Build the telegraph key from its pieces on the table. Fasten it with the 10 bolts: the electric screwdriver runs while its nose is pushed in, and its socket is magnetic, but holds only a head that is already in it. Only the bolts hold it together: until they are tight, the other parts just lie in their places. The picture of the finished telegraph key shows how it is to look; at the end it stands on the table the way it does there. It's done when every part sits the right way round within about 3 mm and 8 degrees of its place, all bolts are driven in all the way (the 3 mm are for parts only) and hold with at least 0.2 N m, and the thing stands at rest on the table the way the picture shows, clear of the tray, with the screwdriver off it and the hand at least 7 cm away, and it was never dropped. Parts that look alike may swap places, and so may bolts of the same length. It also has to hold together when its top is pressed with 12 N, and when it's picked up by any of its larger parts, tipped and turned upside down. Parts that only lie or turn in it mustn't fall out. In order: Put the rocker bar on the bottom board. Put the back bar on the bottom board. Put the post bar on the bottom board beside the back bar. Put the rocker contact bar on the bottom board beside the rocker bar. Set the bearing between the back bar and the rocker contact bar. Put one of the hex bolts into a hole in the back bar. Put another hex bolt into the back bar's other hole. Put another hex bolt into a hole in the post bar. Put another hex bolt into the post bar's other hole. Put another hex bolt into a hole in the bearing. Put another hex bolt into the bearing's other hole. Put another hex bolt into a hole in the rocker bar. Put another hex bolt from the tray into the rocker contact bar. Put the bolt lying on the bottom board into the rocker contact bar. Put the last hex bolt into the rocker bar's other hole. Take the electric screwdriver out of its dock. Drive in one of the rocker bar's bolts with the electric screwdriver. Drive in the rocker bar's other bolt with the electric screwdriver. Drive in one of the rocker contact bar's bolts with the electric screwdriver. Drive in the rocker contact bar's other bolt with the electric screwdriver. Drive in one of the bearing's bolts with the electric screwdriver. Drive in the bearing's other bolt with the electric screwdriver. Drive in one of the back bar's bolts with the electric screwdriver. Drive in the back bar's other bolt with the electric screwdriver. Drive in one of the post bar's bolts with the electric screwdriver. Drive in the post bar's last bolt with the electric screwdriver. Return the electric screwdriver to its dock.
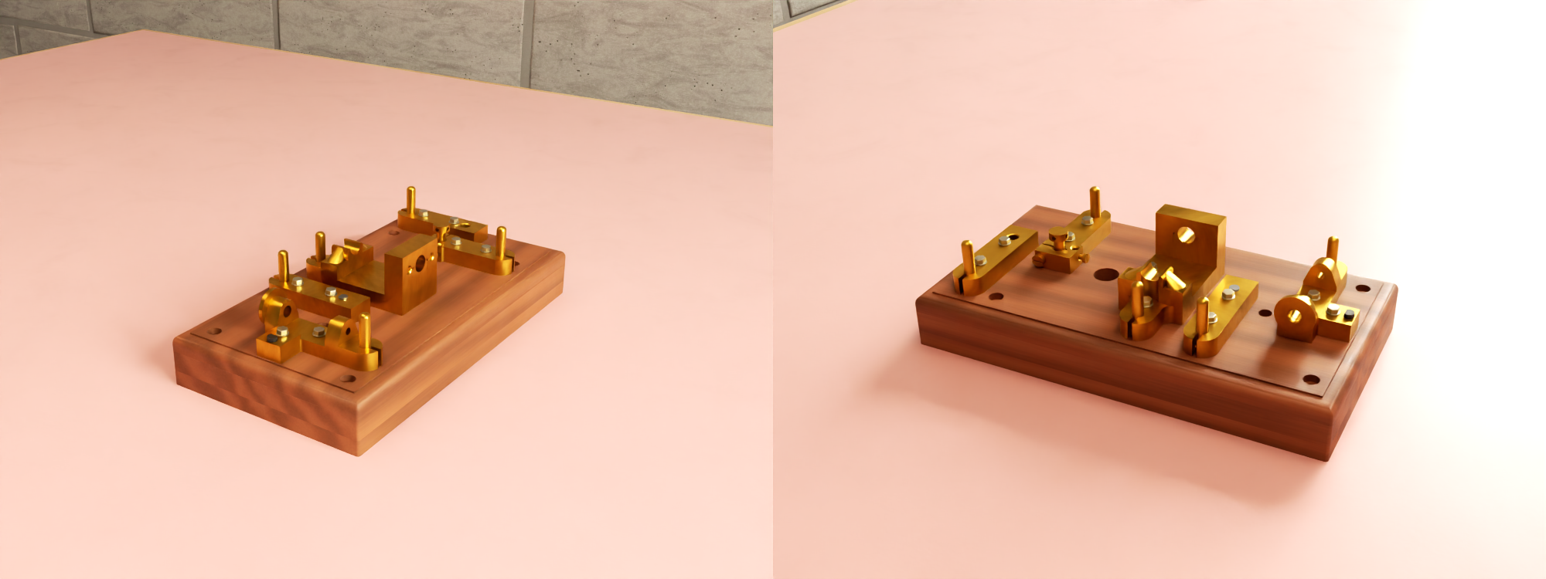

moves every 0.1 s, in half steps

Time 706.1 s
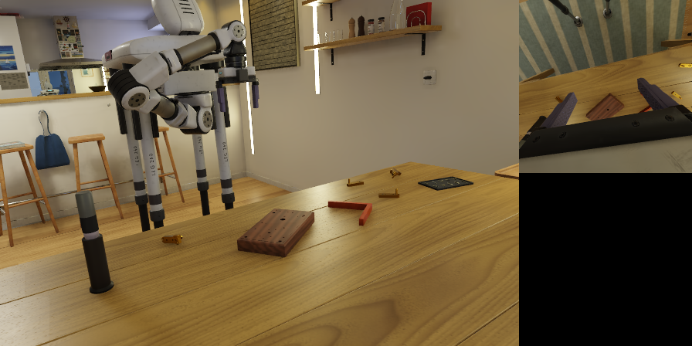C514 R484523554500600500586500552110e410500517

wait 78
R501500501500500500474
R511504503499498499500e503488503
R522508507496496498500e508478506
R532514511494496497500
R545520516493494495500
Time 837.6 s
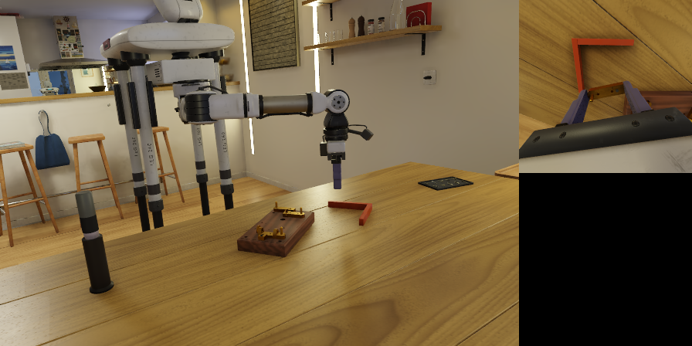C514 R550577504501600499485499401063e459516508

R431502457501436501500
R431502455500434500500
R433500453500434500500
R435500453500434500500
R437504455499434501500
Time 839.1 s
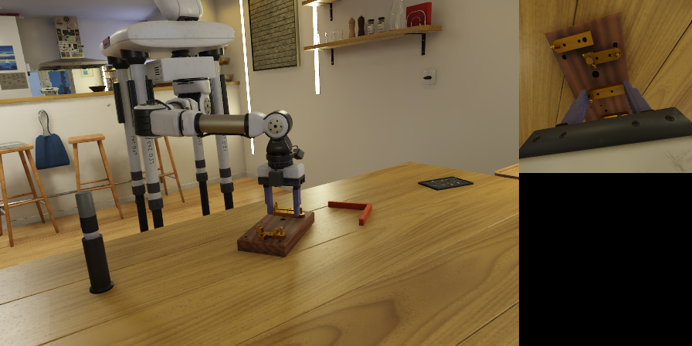C514 R511586478500600500591500458063e425522507

hold
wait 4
B500494500
B500485500
B500476500
B500471500
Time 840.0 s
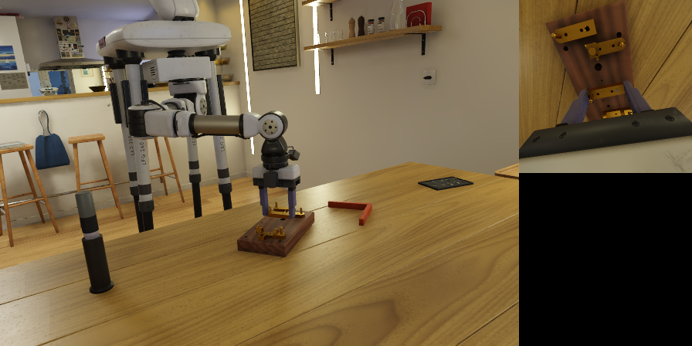C514 R506586476500600500591500458063e420522504

B500472500
B500478500
B500488500
hold
hold
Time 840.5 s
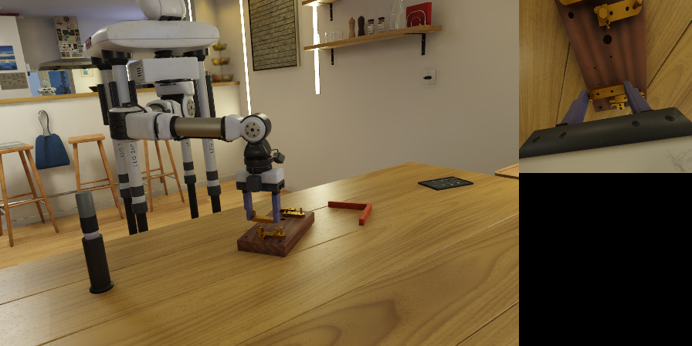C514 R497586470500600500591500458063e412522499

hold
hold
hold
hold
hold
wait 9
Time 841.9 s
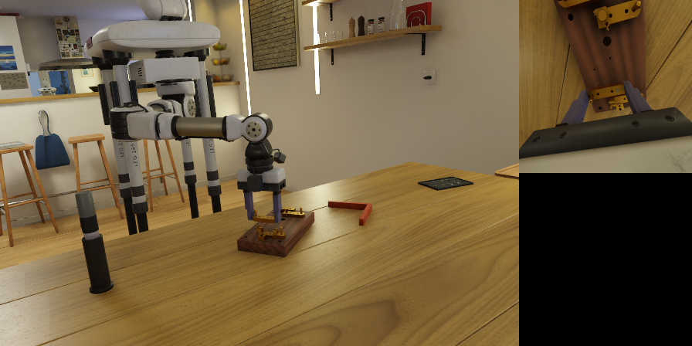C514 R498586471500600500591500458063e412522499

R500506500
R501514499
R501518499
R499516501
R499510501
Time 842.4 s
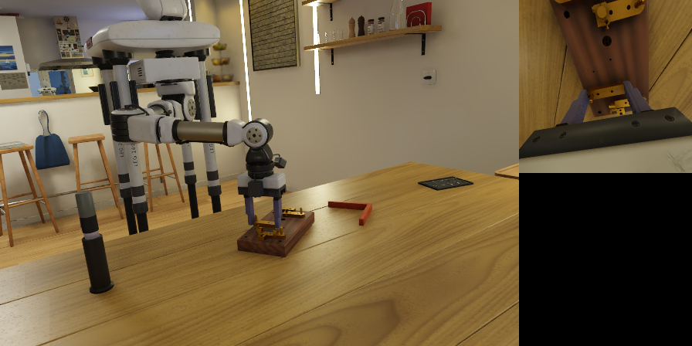C514 R498590471500600500591500458063e412524499

hold
R500500500
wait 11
R500500500501500499500
R500502500503500497500
hold
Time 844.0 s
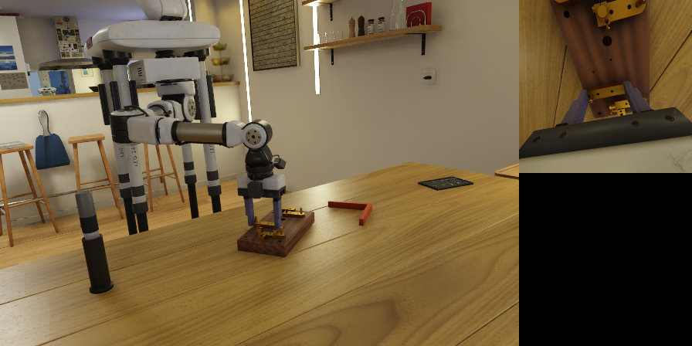C514 R498591471501600501591500458063e412524499

R500504500
R500506500
R500506500
R500504500
R500504500
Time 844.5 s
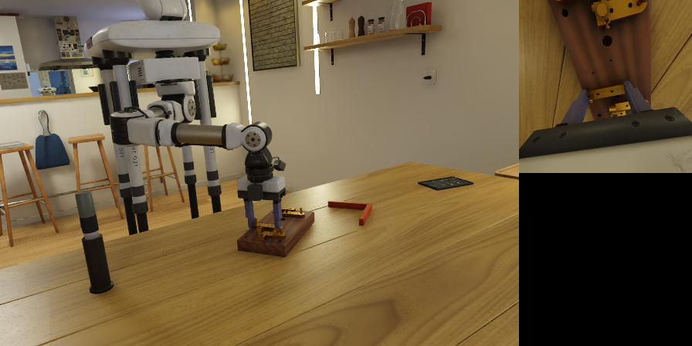C514 R498592471501600501591499458063e412525499

hold
R500502500
R500504500
hold
R500506500
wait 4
Re503478497
hold
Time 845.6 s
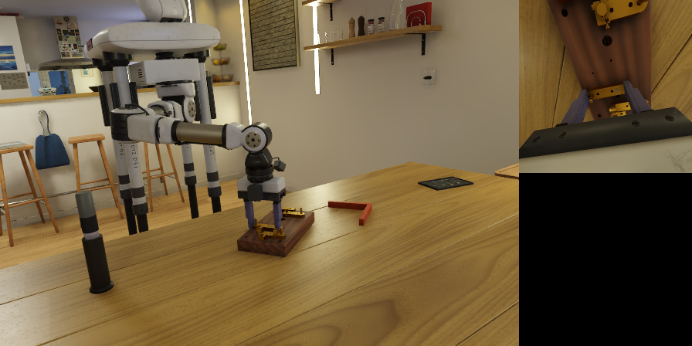C514 R498592471501600501591499458063e412523499

hold
hold
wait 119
R500502500
R500502500503500500514
R500502500503500500507
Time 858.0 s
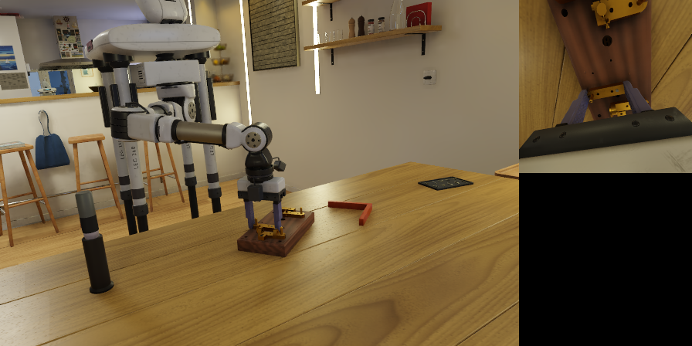C514 R498592471501600501591500458063e412522499

R500502500500500500500
hold
hold
hold
R500494500
